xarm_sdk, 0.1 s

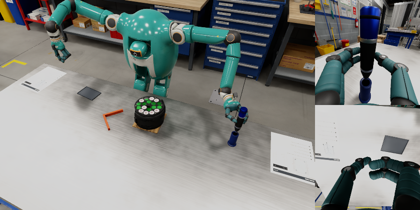R 367 -470 227, 0 0 -100, -10 100 0, 0, tips 0 0 145, 12 11 108, -12 11 109. L 415 717 185, 87 50 -1, 50 -87 0, 28, tips 0 23 145, 12 -22 146, -12 -23 146. Base. Camera 1304 660 1007, -68 -31 -67, -41 91 -1
right.set_servo_cartesian([367.3, -469.9, 227.4, 179.8, 0.0, -174.3])
right.set_gripper_position(0)
right.move_thumb(0.0, 0.3, 145.4)
right.move_index(11.5, 11.0, 108.2)
right.move_middle(-11.5, 10.7, 108.6)
left.set_servo_cartesian([414.8, 716.7, 184.9, 162.3, -89.1, 47.6])
left.set_gripper_position(190)
left.move_thumb(0.0, 22.8, 145.3)
left.move_index(11.5, -22.4, 145.9)
left.move_middle(-11.5, -22.5, 146.2)
base.move(0.0, 0.0, 0.0)

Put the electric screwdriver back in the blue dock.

right.set_servo_cartesian([366.8, -470.4, 227.5, 179.8, 0.1, -174.3])
right.move_thumb(0.0, 0.7, 145.4)
right.move_index(11.5, 11.6, 108.6)
right.move_middle(-11.5, 10.5, 108.9)
left.set_servo_cartesian([414.5, 715.8, 165.9, 165.4, -89.2, 44.5])
left.set_gripper_position(93)
left.move_thumb(0.0, -2.9, 134.4)
left.move_index(11.5, -3.0, 139.4)
left.move_middle(-11.5, -3.5, 139.6)
base.move(0.0, -0.1, 0.0)
